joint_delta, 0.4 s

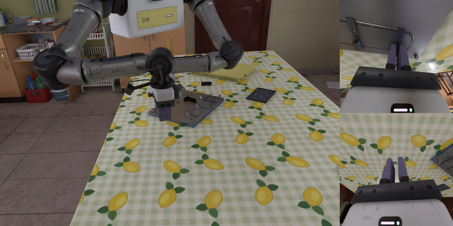R joints 50 50 -60 108 66 -95 -13, 480 -271 163, -1 0 -100, -89 45 0, 12. L joints 48 1 -110 113 44 -91 137, 172 -81 28, 0 0 -100, 31 -95 0, 7. Torso joints 379. Base. Camera 1109 -697 571, -72 51 -47, 60 80 -6

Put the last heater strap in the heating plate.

L500499500499500499500515 B500500500
